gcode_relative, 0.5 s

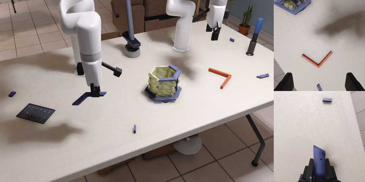R 525 -388 964, 0 0 -100, 92 -40 0, 19. L 410 253 1031, 0 0 -100, -92 38 0, 89. Camera 1307 -566 1572, -72 33 -62, 42 91 0

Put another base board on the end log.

T1 G91 G1 X-46.8 Y101.9 Z1.4 A0.0 B-0.2 C19.6 S11.8
T2 G91 G1 X0.0 Y-0.1 Z0.0
